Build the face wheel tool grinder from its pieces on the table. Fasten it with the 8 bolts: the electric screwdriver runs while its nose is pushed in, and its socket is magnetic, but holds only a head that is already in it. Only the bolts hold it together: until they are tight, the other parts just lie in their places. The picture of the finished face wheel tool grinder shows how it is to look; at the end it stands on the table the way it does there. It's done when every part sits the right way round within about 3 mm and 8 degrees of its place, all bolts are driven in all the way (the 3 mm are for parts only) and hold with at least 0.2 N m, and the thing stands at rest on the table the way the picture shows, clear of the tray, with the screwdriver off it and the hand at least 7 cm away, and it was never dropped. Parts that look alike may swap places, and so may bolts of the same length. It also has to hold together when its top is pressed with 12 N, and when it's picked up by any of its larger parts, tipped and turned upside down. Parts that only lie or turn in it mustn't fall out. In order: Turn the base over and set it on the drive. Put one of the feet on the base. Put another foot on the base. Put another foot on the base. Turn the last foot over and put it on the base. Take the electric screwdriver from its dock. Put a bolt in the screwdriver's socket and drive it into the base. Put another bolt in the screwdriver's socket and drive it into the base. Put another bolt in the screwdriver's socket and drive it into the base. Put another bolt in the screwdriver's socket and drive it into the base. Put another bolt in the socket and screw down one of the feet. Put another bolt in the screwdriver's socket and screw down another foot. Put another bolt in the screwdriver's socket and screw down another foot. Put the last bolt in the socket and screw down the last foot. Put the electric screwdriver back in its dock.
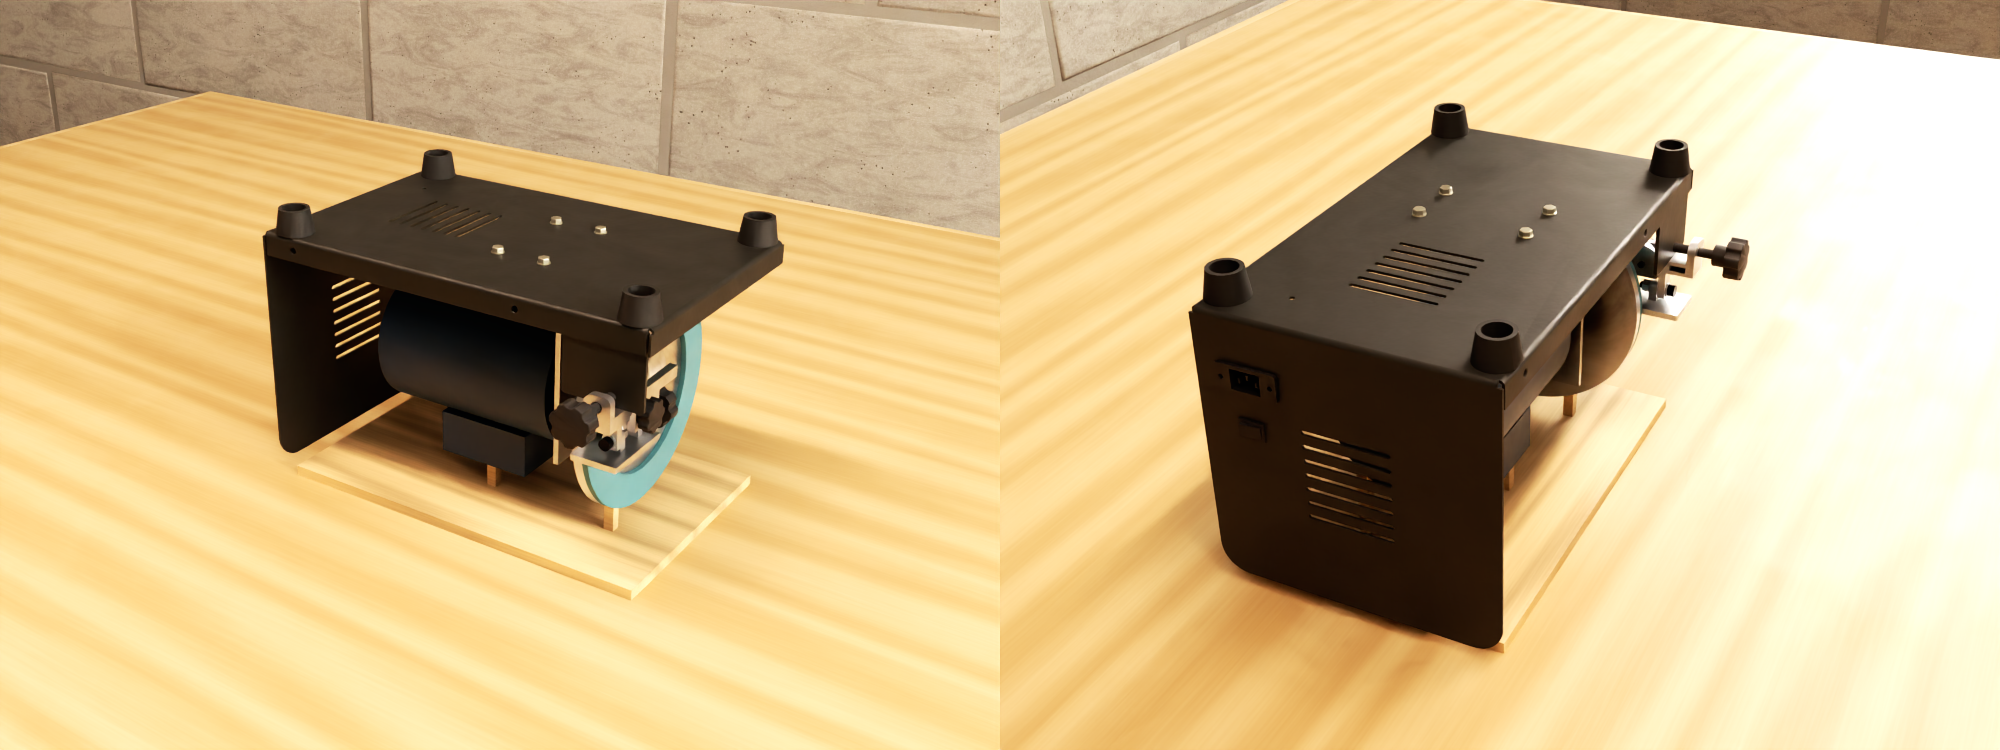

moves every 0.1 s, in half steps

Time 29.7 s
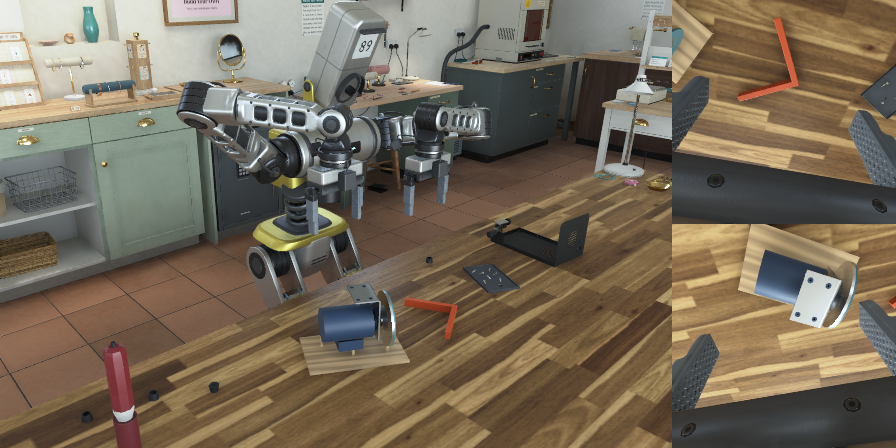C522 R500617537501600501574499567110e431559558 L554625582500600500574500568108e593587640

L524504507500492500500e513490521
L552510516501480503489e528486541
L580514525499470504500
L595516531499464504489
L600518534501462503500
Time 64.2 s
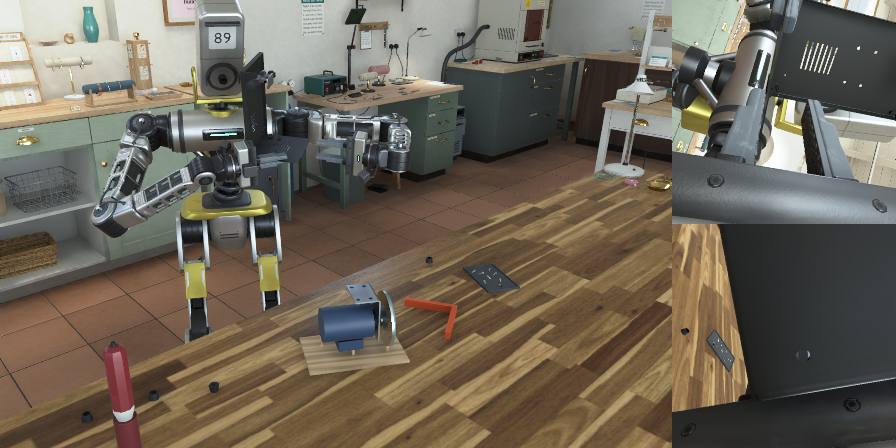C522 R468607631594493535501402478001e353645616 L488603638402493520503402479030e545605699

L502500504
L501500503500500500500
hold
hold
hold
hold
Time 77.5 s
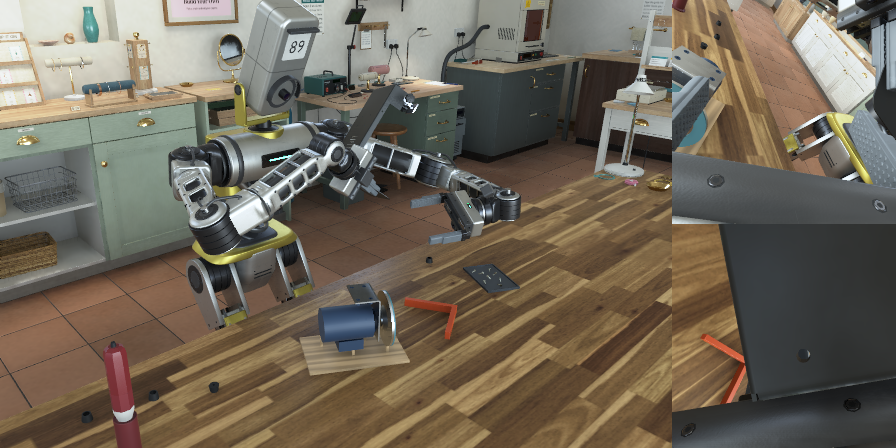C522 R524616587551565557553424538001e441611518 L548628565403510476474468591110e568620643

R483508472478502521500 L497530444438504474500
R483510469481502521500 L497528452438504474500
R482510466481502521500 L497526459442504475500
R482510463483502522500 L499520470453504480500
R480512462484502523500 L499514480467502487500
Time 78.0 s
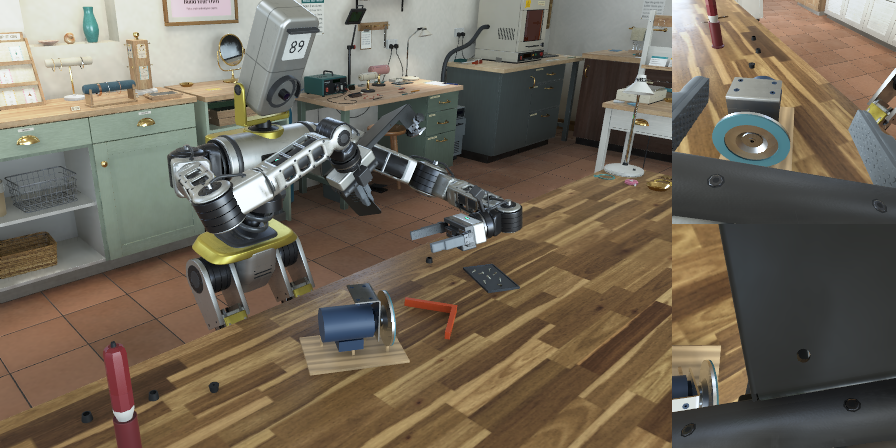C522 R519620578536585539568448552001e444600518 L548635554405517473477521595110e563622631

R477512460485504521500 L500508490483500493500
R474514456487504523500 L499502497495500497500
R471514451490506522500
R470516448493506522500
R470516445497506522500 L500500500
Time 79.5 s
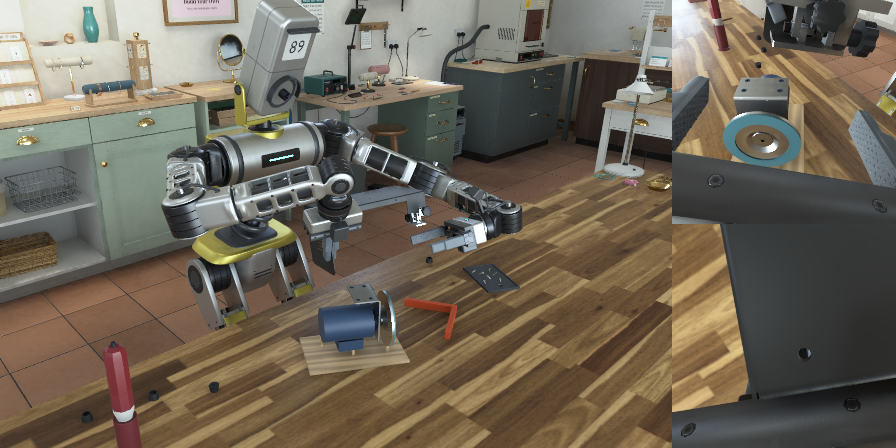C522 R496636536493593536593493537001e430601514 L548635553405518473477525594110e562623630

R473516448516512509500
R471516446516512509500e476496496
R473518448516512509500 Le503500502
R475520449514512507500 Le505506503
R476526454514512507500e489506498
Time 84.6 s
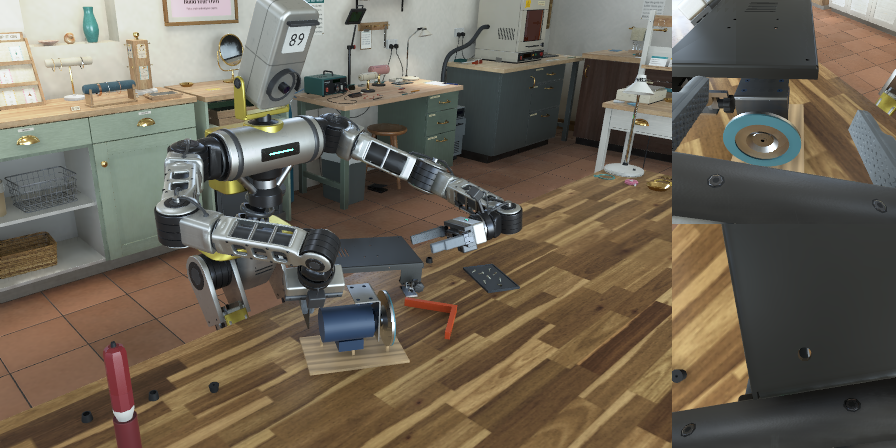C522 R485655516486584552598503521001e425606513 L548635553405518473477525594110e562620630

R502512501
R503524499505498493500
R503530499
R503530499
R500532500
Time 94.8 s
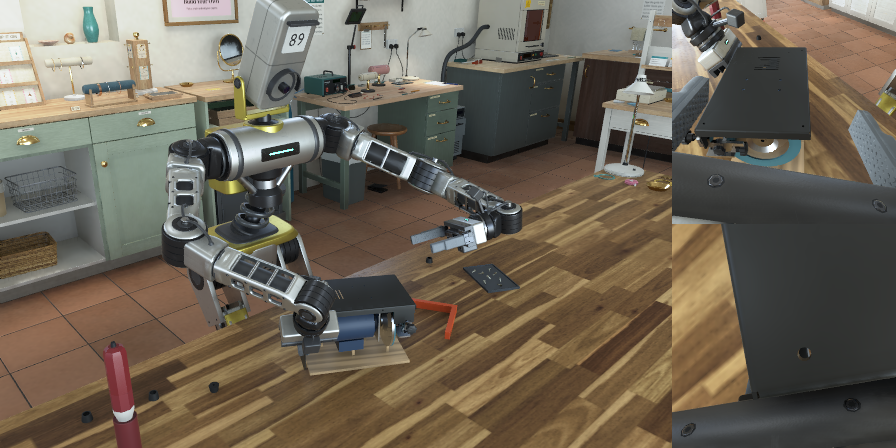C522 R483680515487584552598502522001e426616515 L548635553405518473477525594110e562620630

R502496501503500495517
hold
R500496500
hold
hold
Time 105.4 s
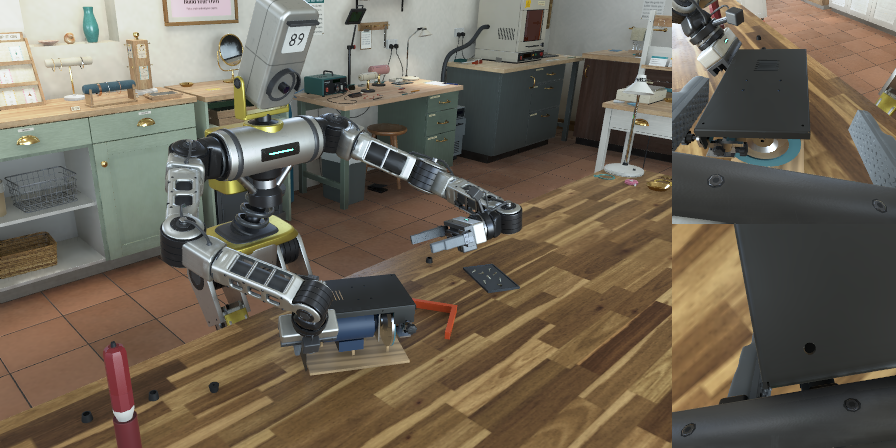C522 R483679515489584553598499522018e426617515 L548635553405518473477525594110e562620630

R500498500 L501502503500500500494
R503478488 L505512525501504491500
R508454471 L511524551501508481492
R508436460 L519534576500510471500
R506432456 L523542591501512467491
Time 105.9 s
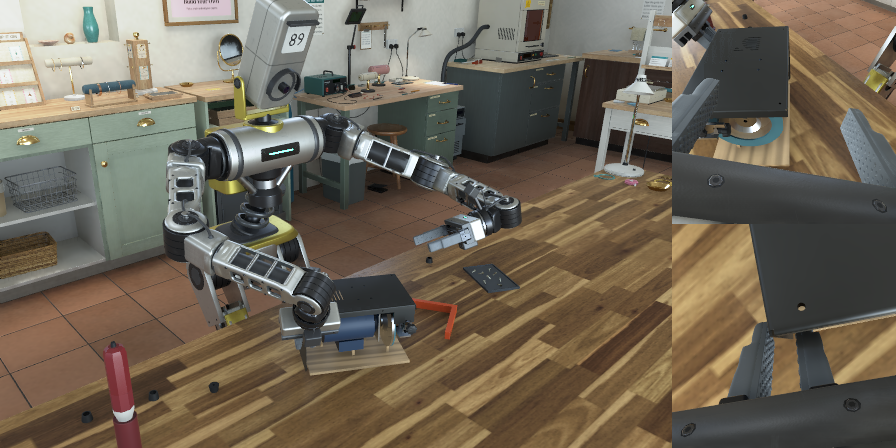C522 R484671509489584553598499522018e428613515 L550640563407530477485527595096e565620638

R487444455499510494500 L523546598500514464500
R462462460497520486506 L523546598503514463490
R433492466496530481500 L521544597503514463500
R418514478494536477507 L521542597502514465489
R408524483491540477500 L523544598502516465500
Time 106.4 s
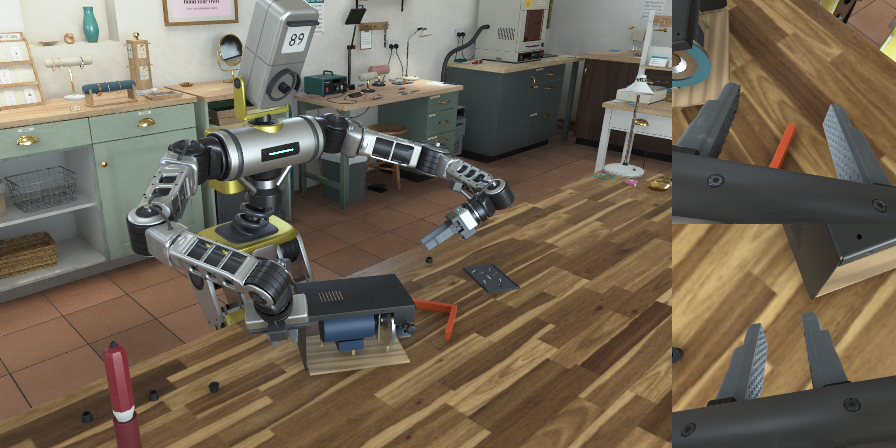C522 R472664500510585551599487502029e408610513 L556652589420559488506528596066e570617661

R405522483491540482505 L524544599504514466487
R403518479489538488500 L525546597504514469500
R401516478487536494500 L525546597506514470487
R398516479490532500500 L524544596508512471500
R396518482493526507500 L524544596508512474494
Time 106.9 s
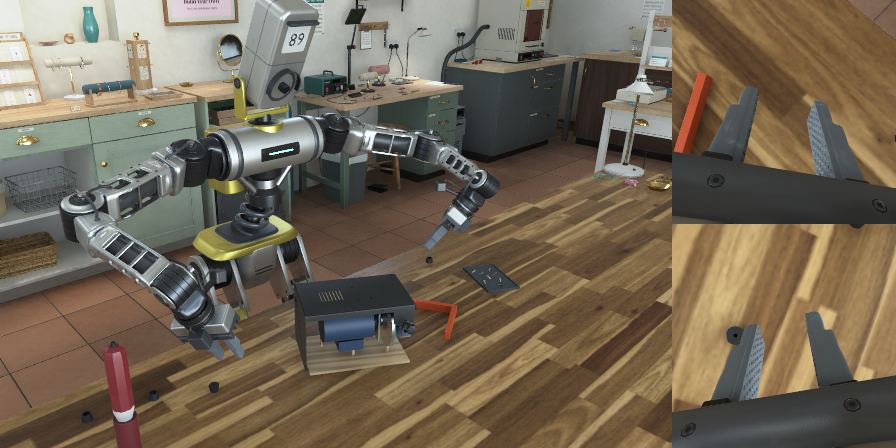C522 R446669495534588534593476471034e375606524 L562664615440580500525519595040e567612681

R394518485497520515500 L525542597508512474500
R393518487501516520500 L527538599508512474500
R390520488504512522500 L530534598509512472500
R393522490505510525500 L528536594509512472500
R414538495504506522500 L520546574507510478500
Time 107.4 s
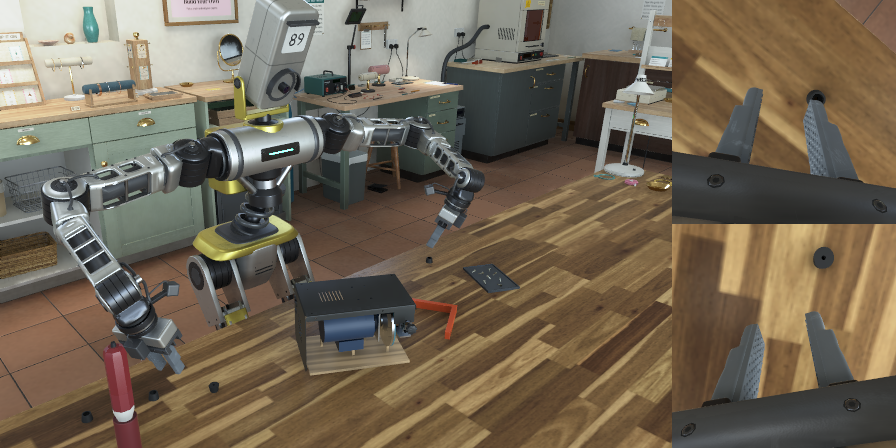C522 R418674491522593530590492458034e365602531 L570674641462592512538504592034e561606698

R442552499501504516500 L511554551505506486500
R472554502502502508500 L504552527502504494500
R492542504 L498540513
R499524504 L498522503
hold
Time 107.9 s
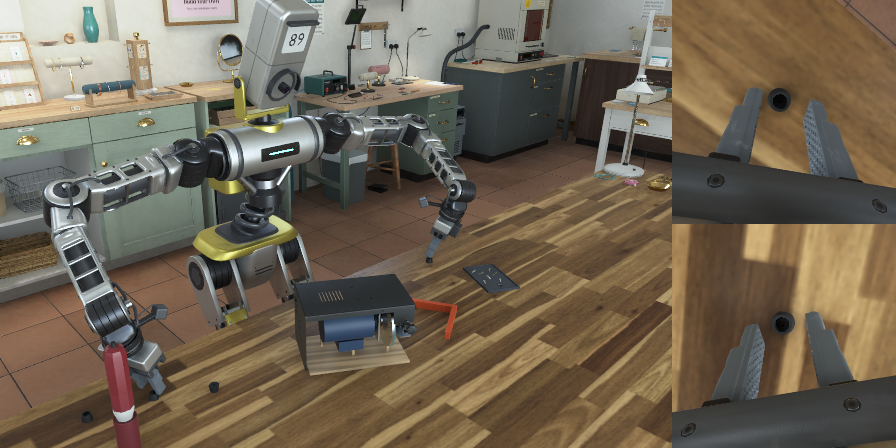C522 R410685492516594531590499456034e365604530 L571685648468594514542500591034e560606700

hold
hold
hold
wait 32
R502506501
R501518503499502502500
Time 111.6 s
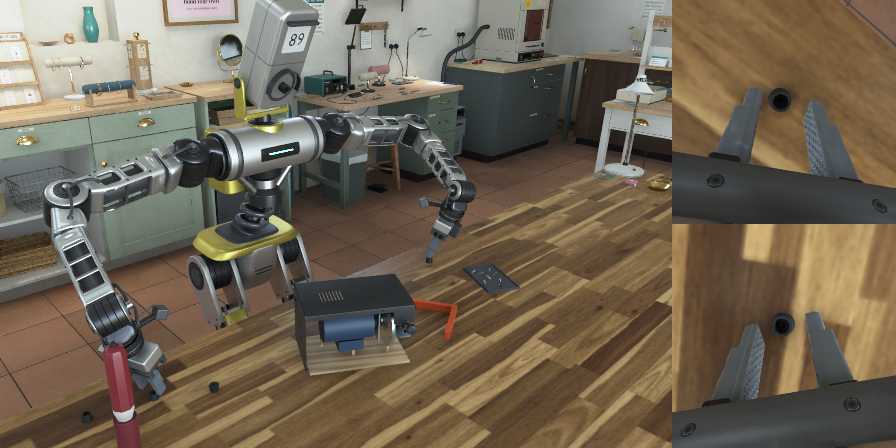C522 R410686492516594531590499456034e365604530 L571685648468594514542500591034e560606700

R499524504
R499524504
R499518504
hold
hold
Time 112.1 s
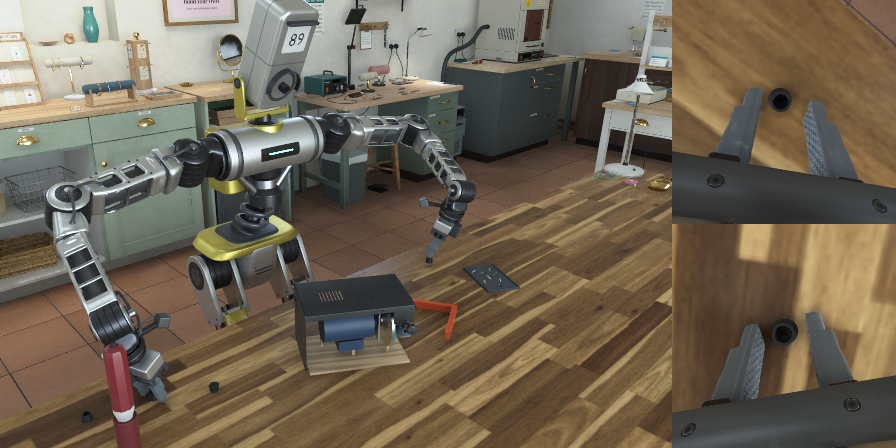C522 R410691493516594530589500455034e366605530 L571685648468594514542500591034e560606700

R500500500500500500466
hold
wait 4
R500496500
R503472502
R513448506
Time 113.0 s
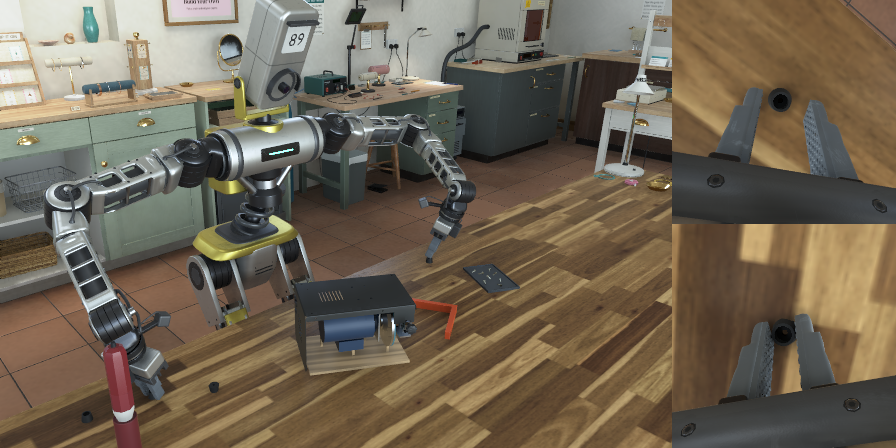C522 R410688493516594530589500455019e365604530 L571685648468594514542500591034e560606700

R537444523
R564452541
R580460550
R584464550500502500500
R585466549501502498500
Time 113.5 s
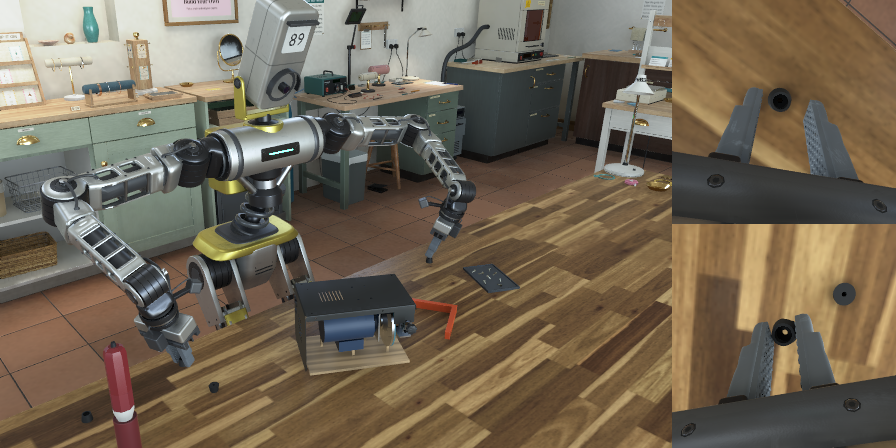C522 R426676503515594530589500455019e365602531 L571685648468594514542500591034e560606700

R584466550e522502481
R584464550
R583464552501502498500 L500502500
R580462553
R579458554e541504472
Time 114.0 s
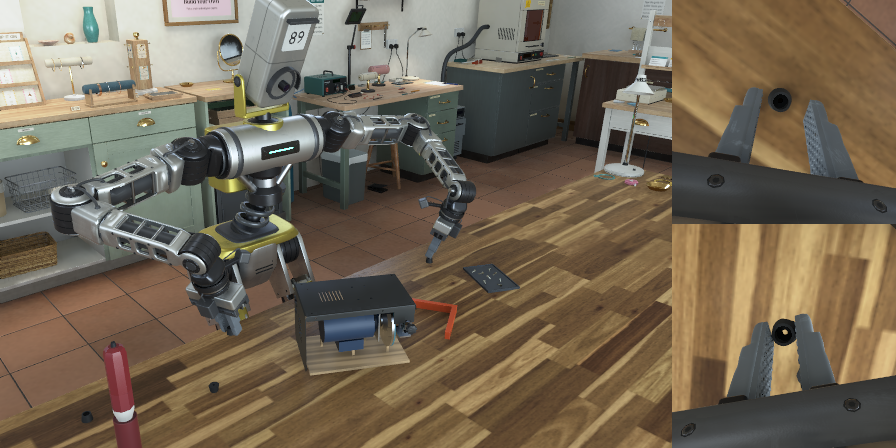C522 R448666517517594530589499453019e372604525 L571686648468594515542500591034e560605700

R578458556
R577456557500502500500
R574452558
R571450559
R570448557500502500500
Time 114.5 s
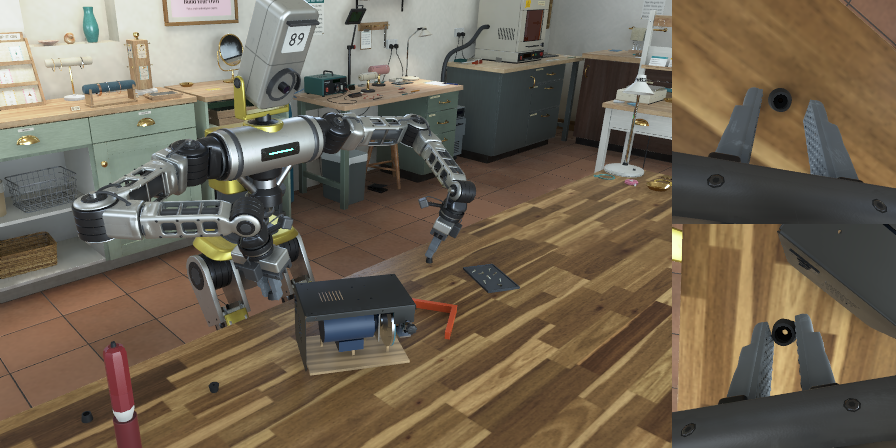C522 R469654532516594530588500453019e388605517 L571686648468594514542500591034e560606700

R565454557
R557474551
R545498540e550498491
R526520522501502498500
R509528508
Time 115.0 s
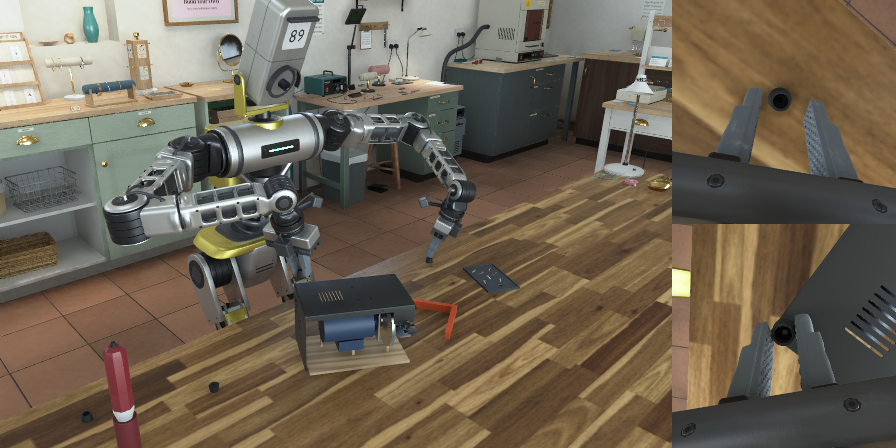C522 R482649544516594530588500452019e402605514 L571685648468594514542500591034e560604700

R499522502
hold
hold
hold
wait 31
R501504498502500501500 L498506499
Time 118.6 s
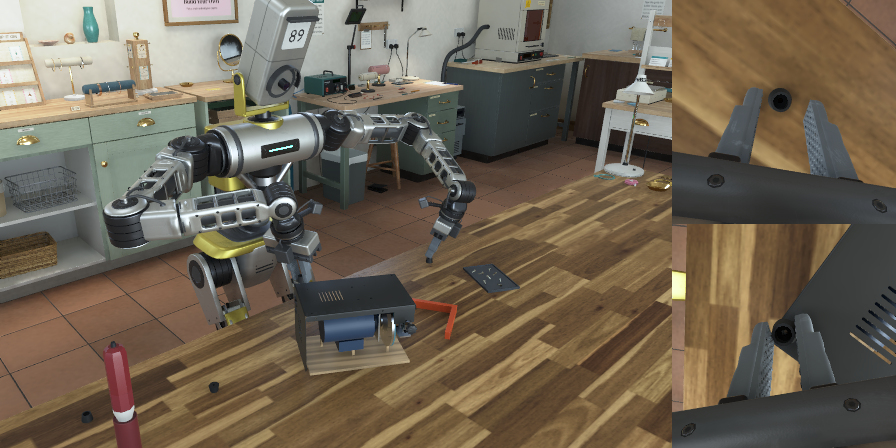C522 R482652544517594530587500451019e402606514 L571686648468594514542500591034e560604700

R501510498507500505500 L497516501
R500512500505500506500 L496524499499500497500
R500510500 L498524499
R498506499502500501500 L498518499
hold
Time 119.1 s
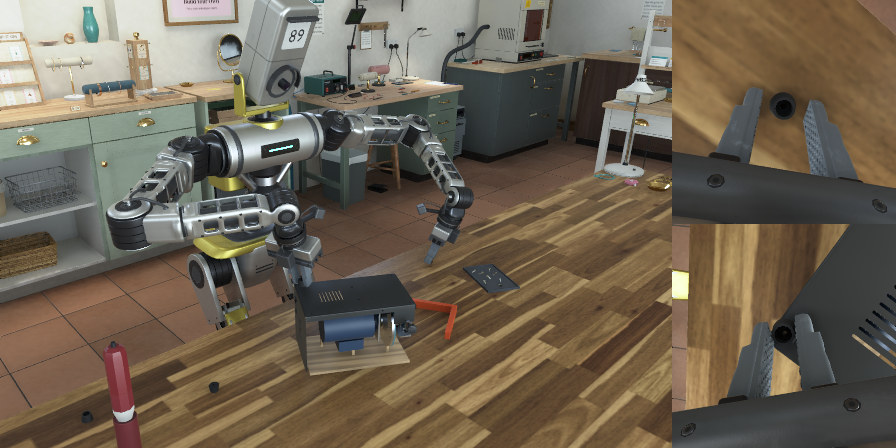C522 R482654544514593533587504452019e403607514 L570691648469594514542500591034e560606699

hold
hold
hold
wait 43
R500500500500500500514 L500500500500500500466
R500500500500500500511
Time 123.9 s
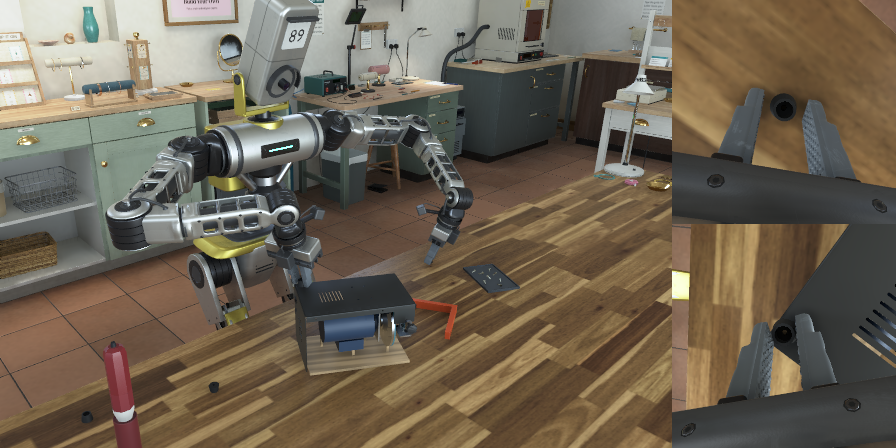C522 R482654543514593534587504452032e403607514 L570691648469594514542500591019e560606699

hold
hold
hold
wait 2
R499482497 L499482497
R497456491 L497456491
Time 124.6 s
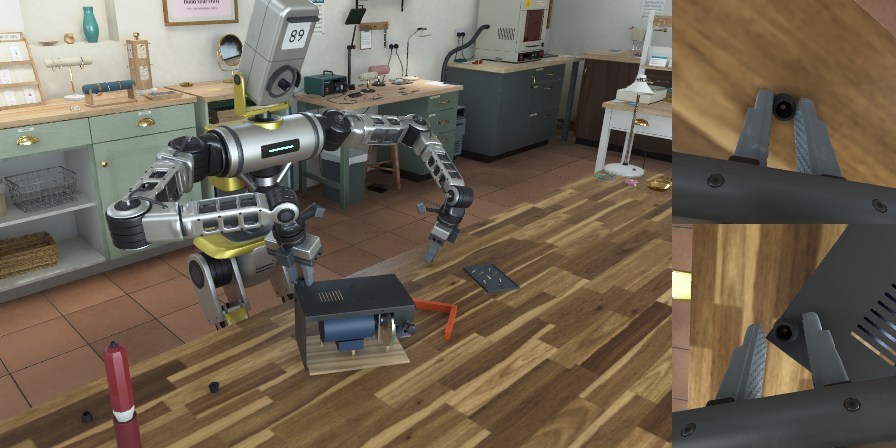C522 R482652543514593534587504452030e403607514 L570688647469594514542500591018e560606699

R478456475498506503500 L491442467498498503500
R454482457493514510504 L484446435497494505500
R435512443491522513500 L476454411495494507500
R424534438490524515500 L473460404494494505500
R419544437489526517500 L471462405494492505500
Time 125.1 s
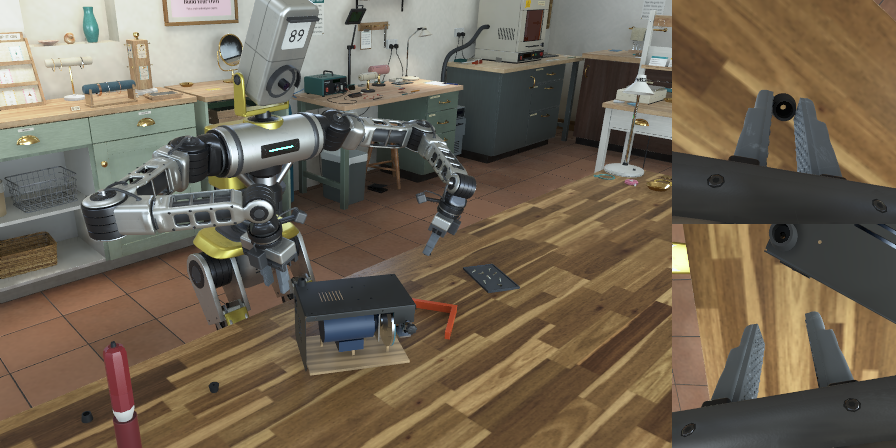C522 R467652530510596525578508438034e391603516 L564675628465593509537505593018e564608692

R420546436489526517500 L467464407495492507500
R421544434489526517500 L464464407497492505500
R419544437489526517500 L460464410498492503500
R418540439489526517500 L457466410499492502500e516510431
R415538440489526517500 L456466412499492502500
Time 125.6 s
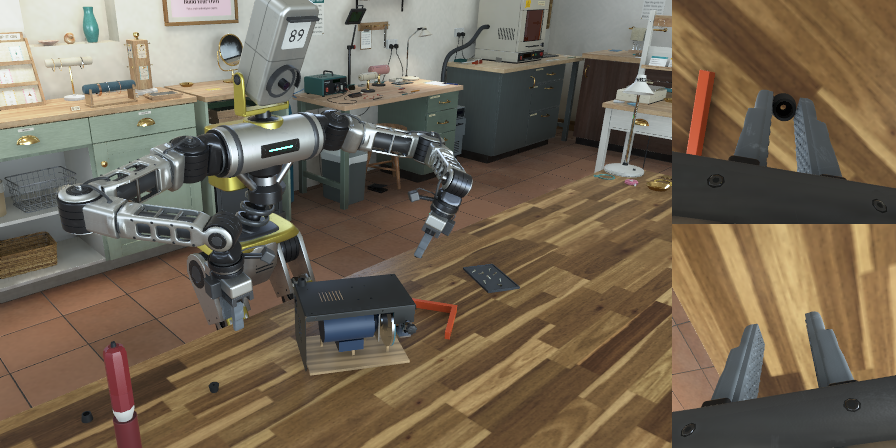C522 R445663513500599514559512420034e377603522 L554666604461592505530508595018e568613675

R415534440489526517500 L455464413499490502500
R413530440489528517500 L454462415500490500500
R410524441489528517500 L458462413503490499500
R409522442488526518500 L459460411504492498500
R409520442488526518500 L462460411502492497500
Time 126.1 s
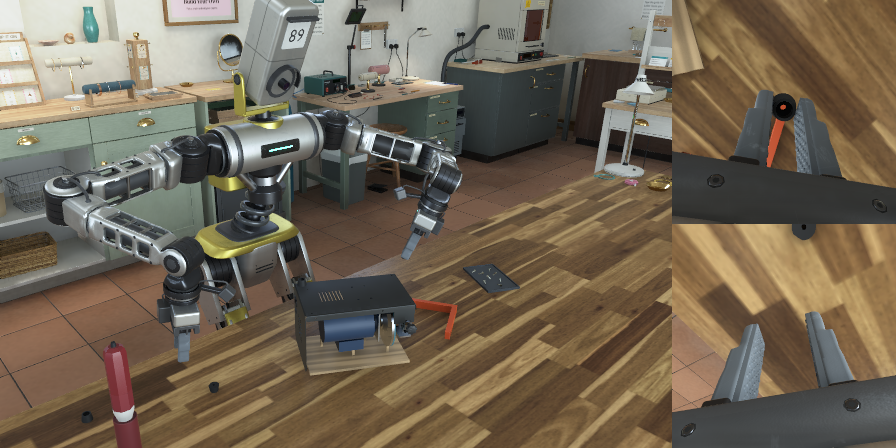C522 R421671497487599505535510407034e368600528 L542655581462592503522506597018e569614653

R407516444489526517500 L463460412503490495500
R405514445489528517500 L465460413505490496500
R405512445489528517500 L466460411506490495500
R406512446489526517500 L469476421503492495500
R407516448490526518500 L475500437503494495500
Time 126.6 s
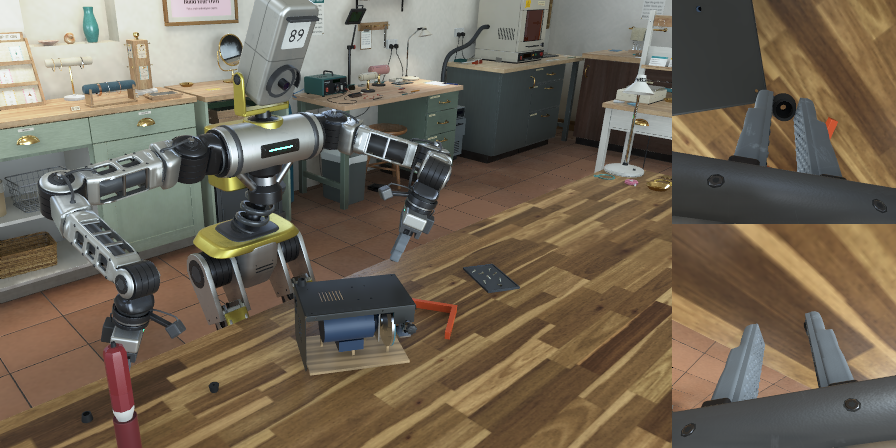C522 R396675483473596501509504401034e364599532 L533647558465594505514500599018e563609628

R418528456491522516500 L485522458
R439544468493516510500 L494530481498498499500
R462548481495508504500 L499526497
R480542494
R491528499499500502500
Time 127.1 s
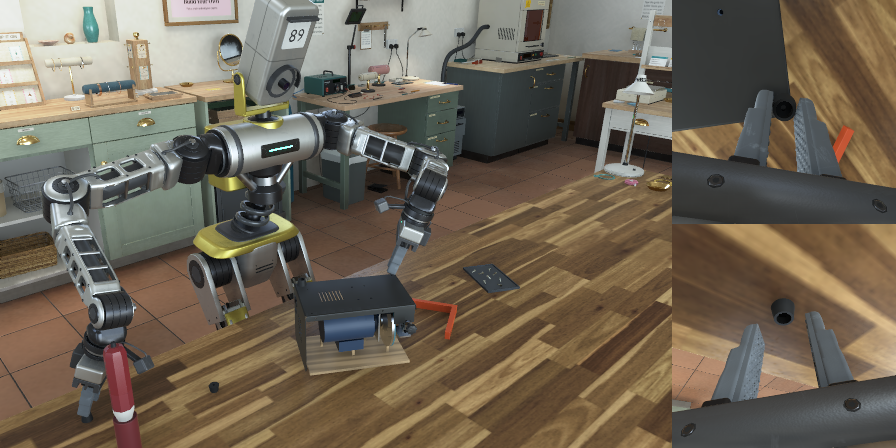C522 R383685477467594501499500400034e365601531 L532652555466594504512500599018e560611623

hold
hold
hold
hold
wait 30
R500504500 L500502500
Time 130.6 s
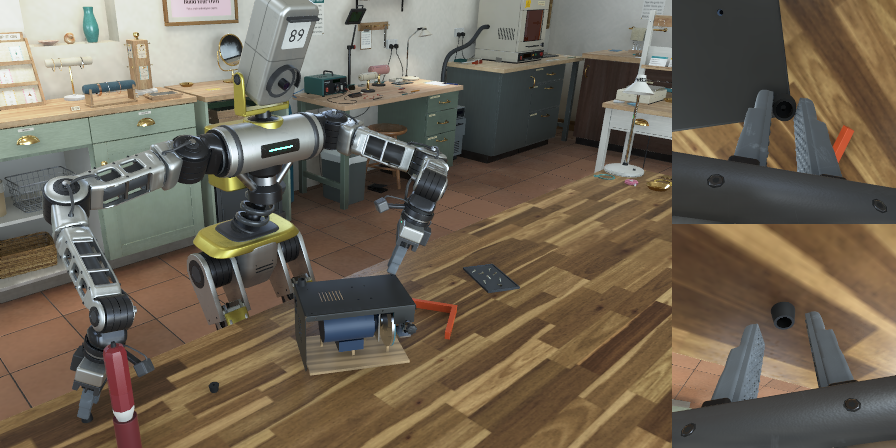C522 R383686477466594500499500400034e366602530 L532652555466594504512500599018e560611623

R496512499 L499508497
R493520500 L499514497
R493522500 L499512497
R496518499497500501500 L500506500
R497510501 L500502500
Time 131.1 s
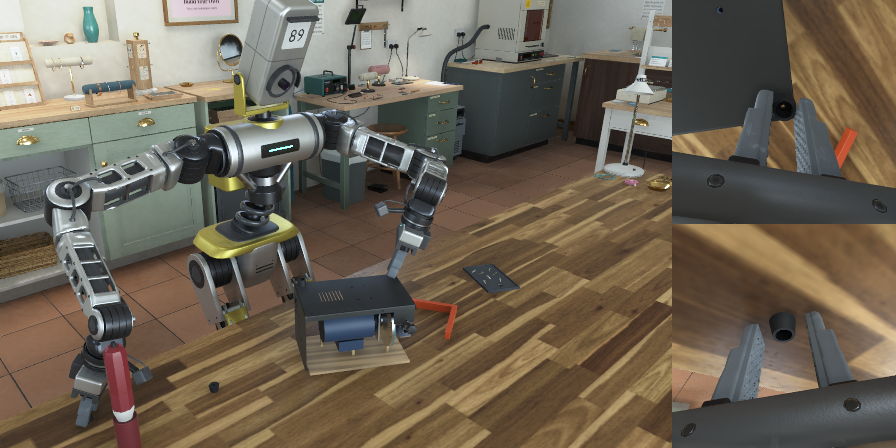C522 R382691477466594500499499400034e366603530 L532654554466594504513500599018e560611623

hold
hold
hold
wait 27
R500500500500500500466 L500502500500500500515
L500502500500500500512
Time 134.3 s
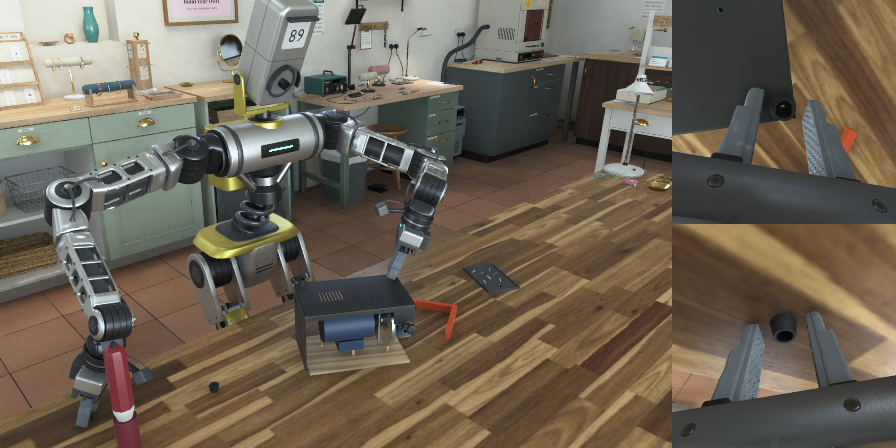C522 R382691477466594499499499400034e366603530 L532654554466594504512500599033e560612623

hold
hold
hold
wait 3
R500498500 L500498500
R504476501501498498500 L504478501
